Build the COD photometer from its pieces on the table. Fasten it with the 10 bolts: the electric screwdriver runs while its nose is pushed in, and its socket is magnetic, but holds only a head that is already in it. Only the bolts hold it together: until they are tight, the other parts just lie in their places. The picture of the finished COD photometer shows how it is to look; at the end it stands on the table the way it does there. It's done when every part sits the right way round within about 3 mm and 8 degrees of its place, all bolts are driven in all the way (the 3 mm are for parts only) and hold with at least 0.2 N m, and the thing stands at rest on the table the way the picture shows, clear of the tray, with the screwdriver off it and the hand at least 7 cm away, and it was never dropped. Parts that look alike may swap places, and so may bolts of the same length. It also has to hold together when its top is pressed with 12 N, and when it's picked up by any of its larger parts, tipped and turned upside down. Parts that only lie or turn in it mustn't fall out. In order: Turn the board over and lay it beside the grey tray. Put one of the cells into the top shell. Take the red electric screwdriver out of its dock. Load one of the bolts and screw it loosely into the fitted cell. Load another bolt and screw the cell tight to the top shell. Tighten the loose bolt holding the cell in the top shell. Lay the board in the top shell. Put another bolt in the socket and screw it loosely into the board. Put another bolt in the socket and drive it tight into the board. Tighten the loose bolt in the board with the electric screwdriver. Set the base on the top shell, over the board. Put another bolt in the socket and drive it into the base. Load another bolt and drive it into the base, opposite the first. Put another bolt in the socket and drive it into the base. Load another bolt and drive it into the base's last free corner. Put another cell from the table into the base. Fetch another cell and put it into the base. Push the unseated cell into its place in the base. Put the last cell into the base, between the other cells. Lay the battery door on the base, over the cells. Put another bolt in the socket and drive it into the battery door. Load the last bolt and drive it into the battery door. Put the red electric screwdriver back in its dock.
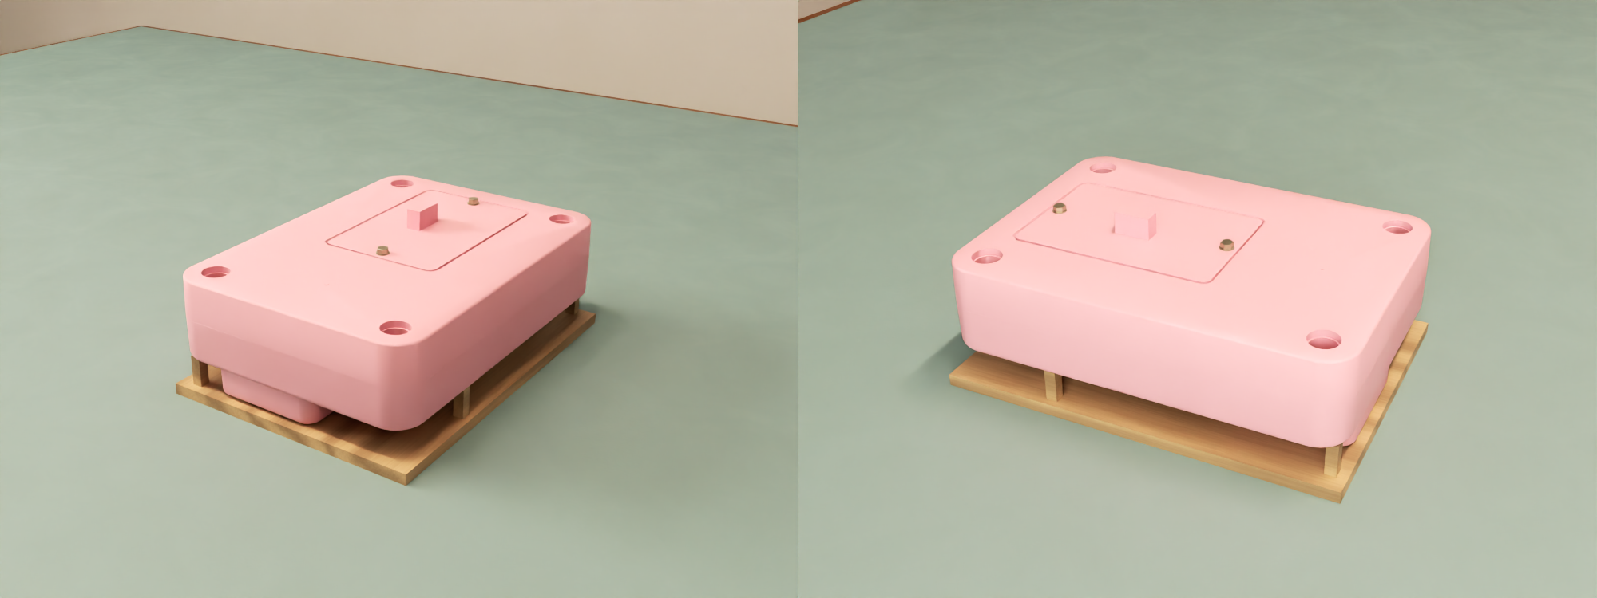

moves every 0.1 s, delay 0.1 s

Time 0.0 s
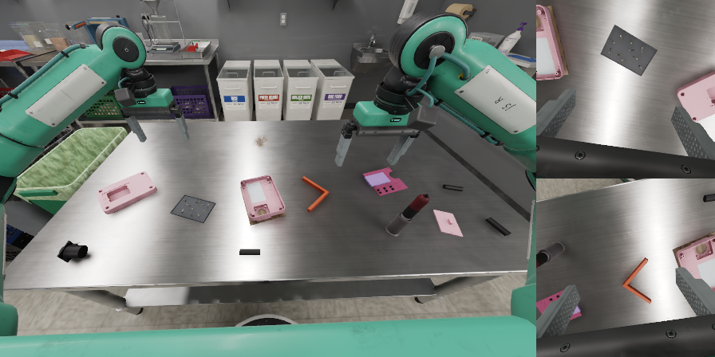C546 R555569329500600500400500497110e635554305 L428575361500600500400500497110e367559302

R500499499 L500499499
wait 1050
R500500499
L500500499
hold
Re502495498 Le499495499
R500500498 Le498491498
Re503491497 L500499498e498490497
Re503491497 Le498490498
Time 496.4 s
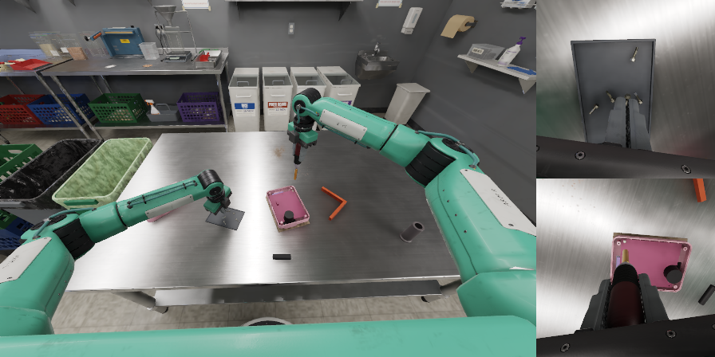C546 R530616391499600499553500415030e599570328 L455668363504597523554478581002e377603296

R486495491 L521489498527524504500
R475494485 L521488497527523506500
R467493480 L521488497527522508500
R462494477 L521488497528520510500
R460494476 L522487498528519511500
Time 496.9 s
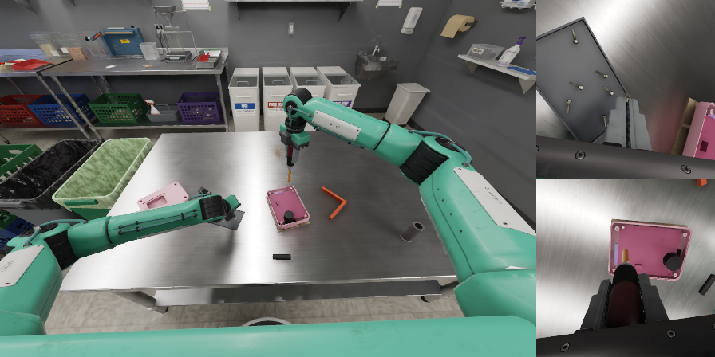C546 R519614385500600500553500415030e593570330 L466663363513577563584458535002e374606292

R459494476 L522486497529517513500
R460493476 L521487496529515515500
R460493476500500501500 L521486495530513516500
R461492476 L522485495530512517500e514512503
R462493477 L520486497528509517500
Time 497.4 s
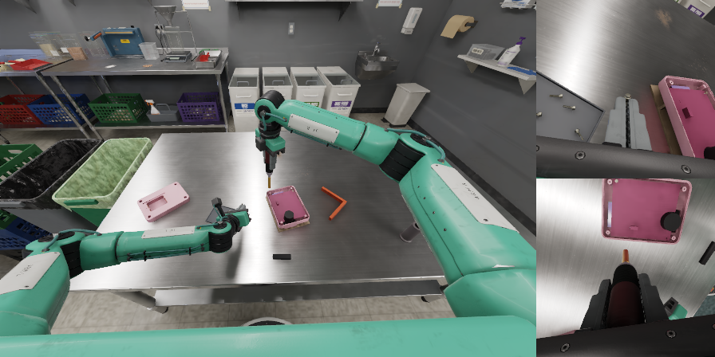C546 R498612373499600500553500415030e580570333 L477656361519541589597476490002e379613291

R463494479 L519487500526507515500
R472500484 L514492506518504510500
R485505490 L508497513508502505500
R496507496 L504500512
hold
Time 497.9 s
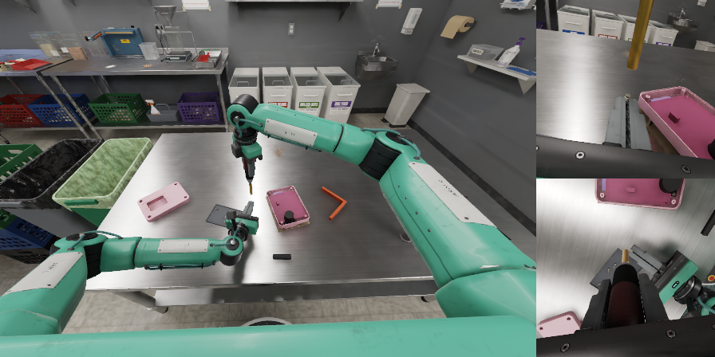C546 R484612365499600500553500415030e571570335 L484652365522515596597500477002e385616294

L501499500
R500497498
hold
hold
hold
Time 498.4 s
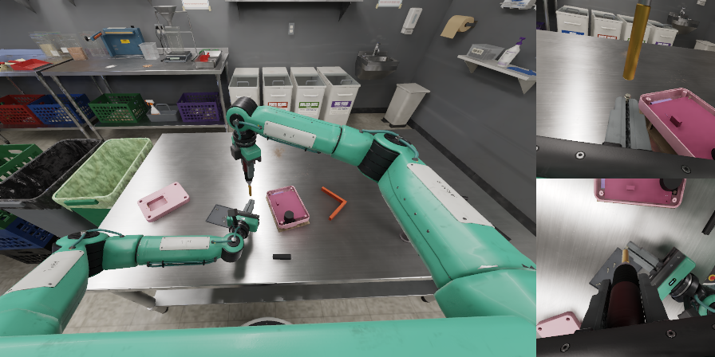C546 R483613365499600499553500415030e571571334 L484652365522516596597500477002e385616294

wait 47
R501501499
R502506498
R503509498
R503508498
R503505498
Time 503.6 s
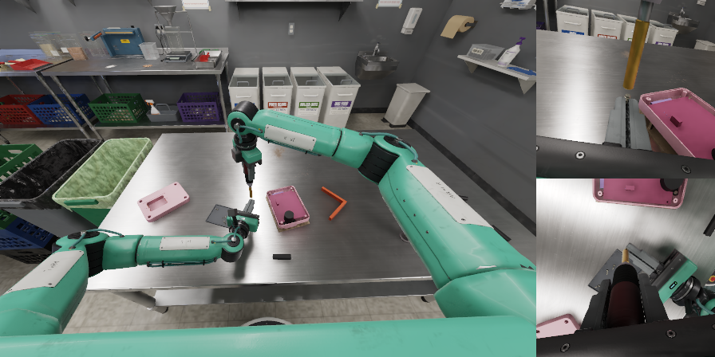C546 R484616365499600500553500415030e571572334 L484652365522516596597500477002e385615294

hold
R501499499
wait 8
R501500498
R501502498
R501504498
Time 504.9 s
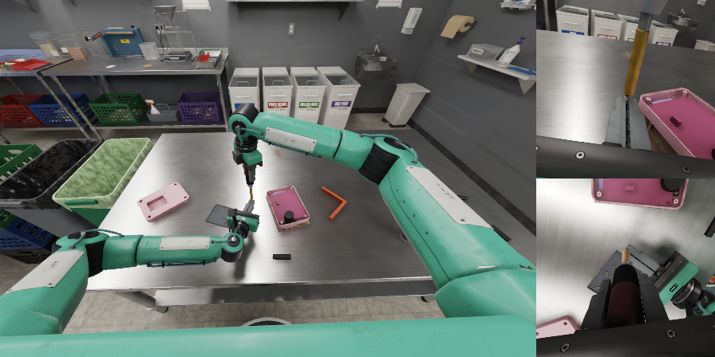C546 R484618365499600500553500415030e572573334 L484652365522516596597500477002e385615294

R500505498
R500506498 L501498499501500500500
R500508499
R500507499
R500506498 L501495500
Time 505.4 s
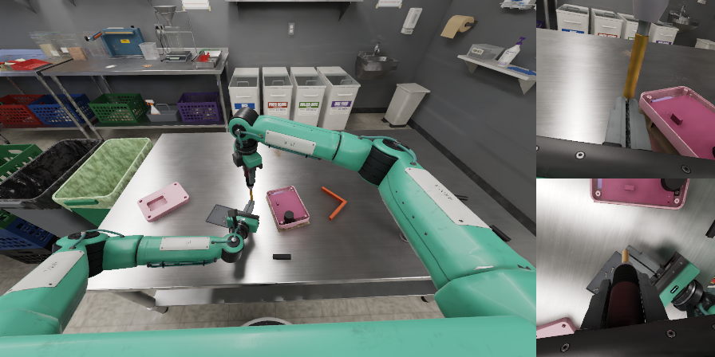C546 R484620365499600499553500415030e572574334 L484653365522517596597500477001e385616294

R500502497
R500498497
R500497498
hold
R500500498
